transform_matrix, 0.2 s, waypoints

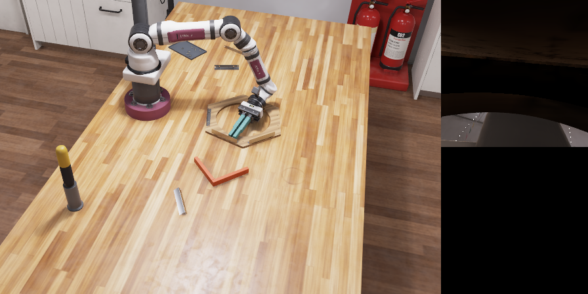R 355 -104 29, -30 -92 -24, 95 -31 0, 6. Camera 603 -1361 1107, -17 73 -66, 97 25 2
matrix: 0.072 0.951 -0.301 0.355 0.224 -0.310 -0.924 -0.104 -0.972 -0.001 -0.235 0.029; gripper: 0.006

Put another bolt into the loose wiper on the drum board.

matrix: 0.073 0.951 -0.301 0.355 0.224 -0.310 -0.924 -0.104 -0.972 0.000 -0.235 0.028; gripper: 0.000
